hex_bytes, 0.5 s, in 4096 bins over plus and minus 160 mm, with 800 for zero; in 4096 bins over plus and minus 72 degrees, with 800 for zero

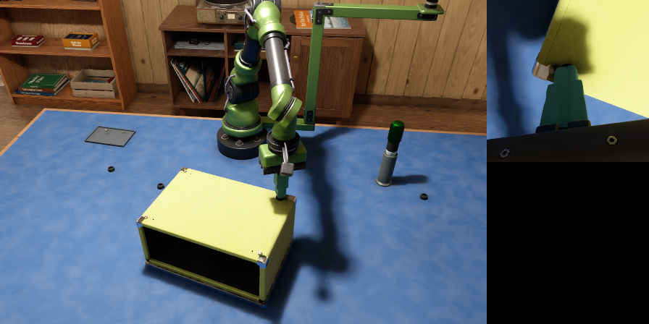R 77 644 726, 0 100 0, -98 0 -20, 0. Camera 814, -1 61 79, 100 1 0

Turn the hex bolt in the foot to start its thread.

8098017F47FF804807FFF
